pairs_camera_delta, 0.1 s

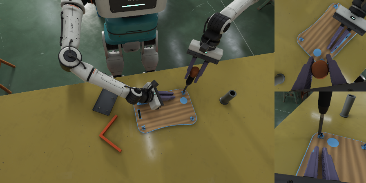R 184 23 927, 77 2 64, 32 85 -41, 9. L 251 -63 801, -16 70 70, -90 -40 19, 34. Base. Camera 871, 0 -44 -90

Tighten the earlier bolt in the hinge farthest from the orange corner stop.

R: position x=-1 y=+1 z=+3 rotation rx=+0.0 ry=-0.3 rz=+0.1 grip=+1 | L: position x=+0 y=+2 z=+7 rotation rx=+0.1 ry=+0.0 rz=+0.0 grip=-10 | base forward=+0 left=+0 turn_left=+0.0
